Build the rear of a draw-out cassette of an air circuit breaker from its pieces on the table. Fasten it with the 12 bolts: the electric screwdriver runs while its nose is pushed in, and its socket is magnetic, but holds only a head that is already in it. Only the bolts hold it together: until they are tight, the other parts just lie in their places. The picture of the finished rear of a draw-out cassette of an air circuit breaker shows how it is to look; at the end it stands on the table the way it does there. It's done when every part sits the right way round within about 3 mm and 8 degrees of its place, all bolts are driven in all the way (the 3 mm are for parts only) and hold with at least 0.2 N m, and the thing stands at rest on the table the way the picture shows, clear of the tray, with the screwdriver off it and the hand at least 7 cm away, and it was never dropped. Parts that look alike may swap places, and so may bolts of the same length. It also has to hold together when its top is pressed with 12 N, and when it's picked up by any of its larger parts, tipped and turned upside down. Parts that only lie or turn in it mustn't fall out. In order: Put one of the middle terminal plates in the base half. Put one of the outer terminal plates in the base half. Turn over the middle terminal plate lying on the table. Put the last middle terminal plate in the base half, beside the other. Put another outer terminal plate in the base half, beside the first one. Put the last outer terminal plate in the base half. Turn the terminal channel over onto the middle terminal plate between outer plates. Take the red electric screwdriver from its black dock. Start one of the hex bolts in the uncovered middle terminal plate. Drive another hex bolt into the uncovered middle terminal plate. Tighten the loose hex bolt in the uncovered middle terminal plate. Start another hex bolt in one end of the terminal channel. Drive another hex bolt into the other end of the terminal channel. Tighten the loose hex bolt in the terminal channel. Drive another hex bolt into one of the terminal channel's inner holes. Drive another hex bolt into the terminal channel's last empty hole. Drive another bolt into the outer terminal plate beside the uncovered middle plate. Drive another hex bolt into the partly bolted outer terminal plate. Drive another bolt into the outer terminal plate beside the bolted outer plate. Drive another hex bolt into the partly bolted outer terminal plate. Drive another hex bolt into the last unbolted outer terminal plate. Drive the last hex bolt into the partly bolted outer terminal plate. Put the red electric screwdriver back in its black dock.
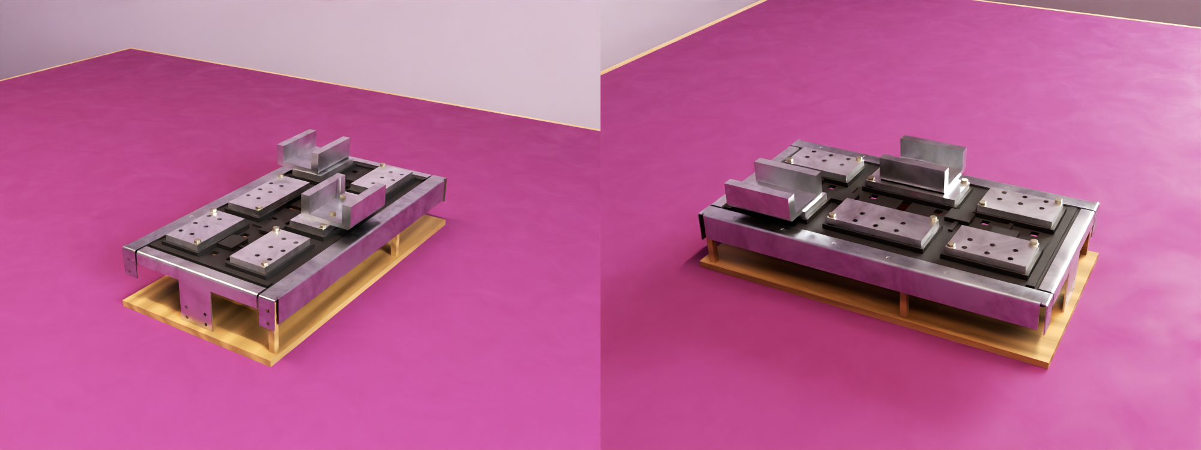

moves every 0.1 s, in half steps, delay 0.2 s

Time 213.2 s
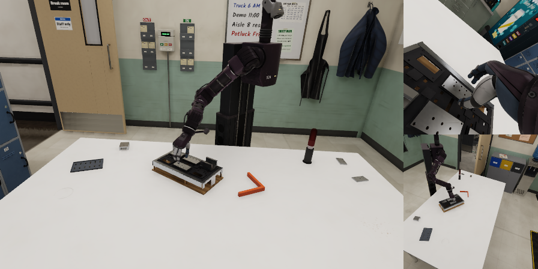C524 R478646496493600500441495419049t513506605i519575606m504559600r491534555l482533550e505596583

hold
Rt500497499
Rm500500497
Rm500500499
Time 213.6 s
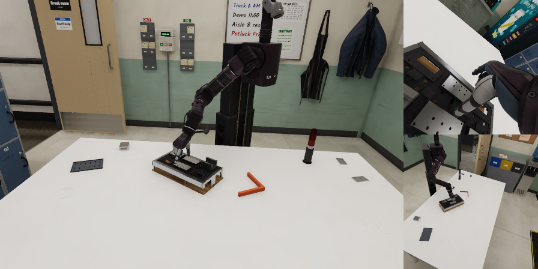C524 R478646496493600500441495419059t513491604i513588604m505537564r491534555l482533550e505596583

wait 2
R502496500
R502490500
R502478500
R502466500
R500452500
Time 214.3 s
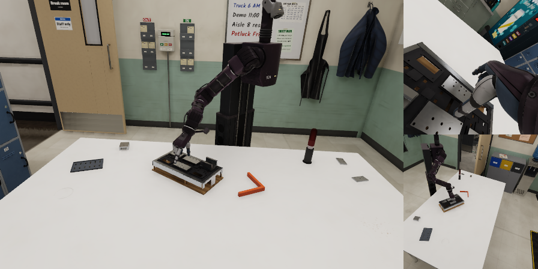C524 R478646496493600500441495419061t513489603i513589604m505537563r491534555l482533550e505596583

R500438500
R500428502
R500422502
R501422504
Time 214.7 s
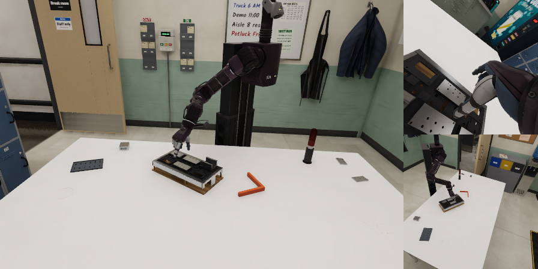C524 R478637496493600500441495419061t513489603i513589604m505537563r491534555l482533550e502593584

R502434500
R503448497
R503462495
R503474497
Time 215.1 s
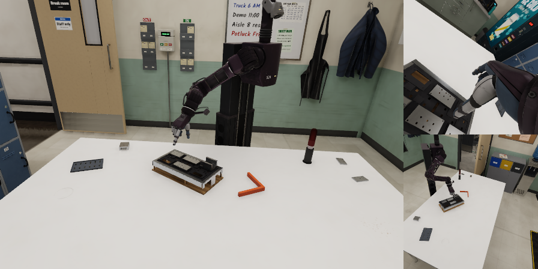C524 R478622497493600500441495419061t513489603i513589604m505537563r491534555l482533550e498587584

hold
hold
hold
hold
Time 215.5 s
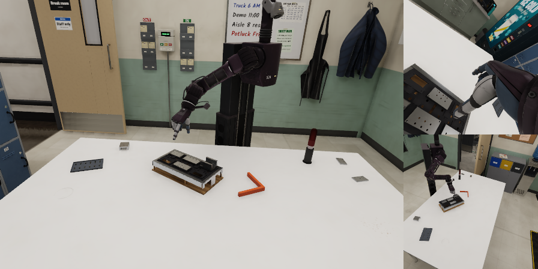C524 R478616496493600500442495419061t513489603i513589604m505537563r491534555l482533550e496585583

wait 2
B502503501
B504508502
B508514504
B512520506
B515526507
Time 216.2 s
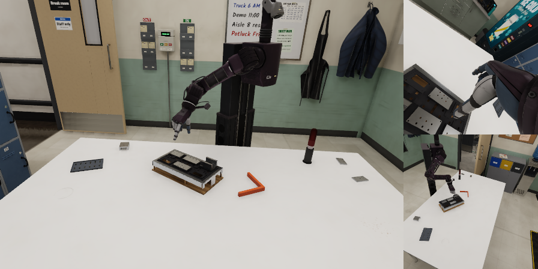C524 R479617496493600500442496419061t513489603i513589604m505537563r491534555l482533550e497585583

R504498499 B518532509
B521537510
B524543512
B527548513
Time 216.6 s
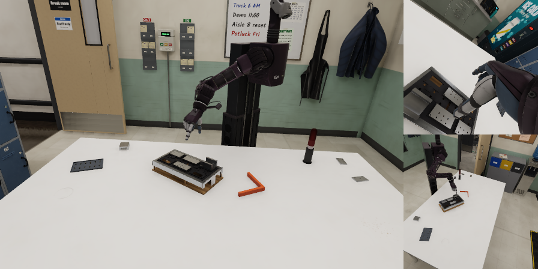C524 R494616496493600500443496418061t513489603i513589604m505537563r491534555l482533550e510585584

B529551514
B531554515
B533558516
B535561517
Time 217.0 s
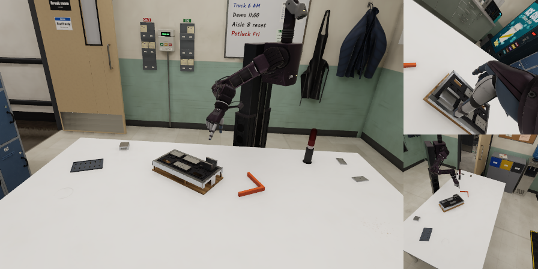C524 R520616498493600499447495416061t513489603i513589604m505537563r491534555l482533550e533585586

B535562517
B536565518
B536565518
B536565518
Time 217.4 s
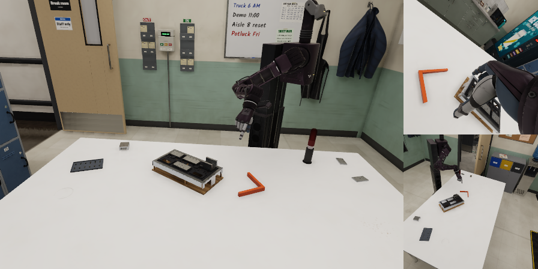C524 R554616501493600499451495413061t513489603i513589604m505537563r491534555l482533550e562585590

B537566518
B537565518
B535562517
B533559516
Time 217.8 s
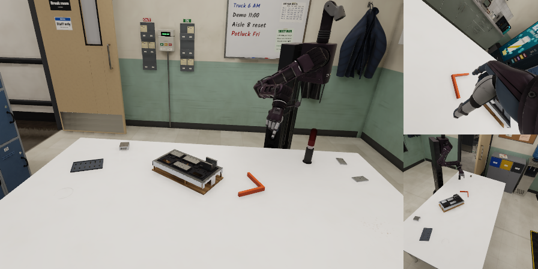C524 R590616507493600499455496411061t513489603i513589604m505537563r491534555l482533550e594585596

B532557516
B530553515
B528550514
B526546512
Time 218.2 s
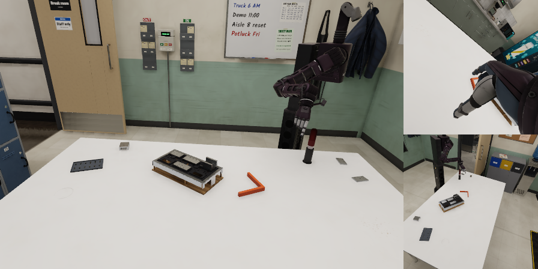C524 R624616513493600498460495409061t513489603i513589604m505537563r491534555l482533550e623585602

B523541511
B520535510
B517530509
B514524507
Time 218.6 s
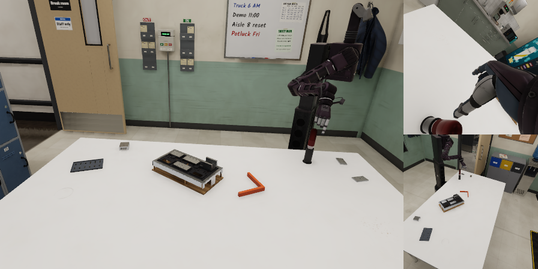C524 R650616520493600498463495407061t513489603i513589604m505537563r491534555l482533550e646585609

B511518505
B507512503
B504506501
hold
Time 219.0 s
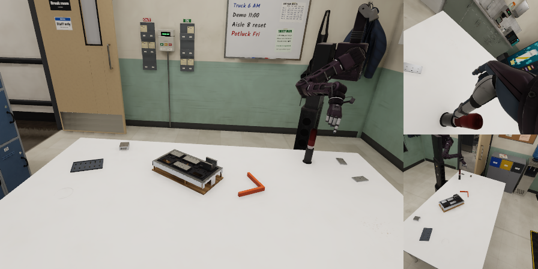C524 R664616524493600498465495406061t513489603i513589604m505537563r491534555l482533550e658585612

hold
hold
hold
R505498503500500502500
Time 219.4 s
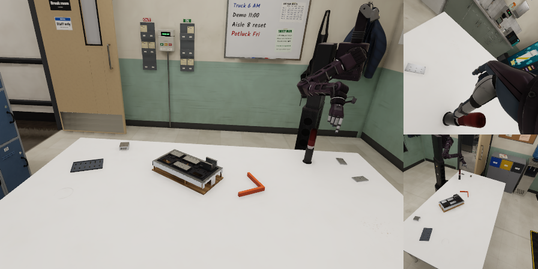C524 R666616524493600498465496406061t513489603i513589604m505537563r491534555l482533550e660585613

hold
hold
hold
hold
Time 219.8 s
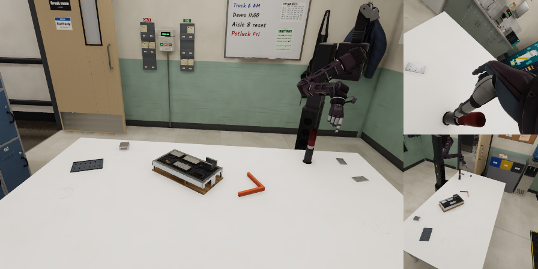C524 R666616524492600498466495406061t513489603i513589604m505537563r491534555l482533550e660585613

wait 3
R504500499t500506501i500494501
R505506495500498500500t500511499i499486495
R510514489500494500500t500515492i500485489
R514526480500490502500t500513487i500488487
R516536472500488502500t500510492i500498498
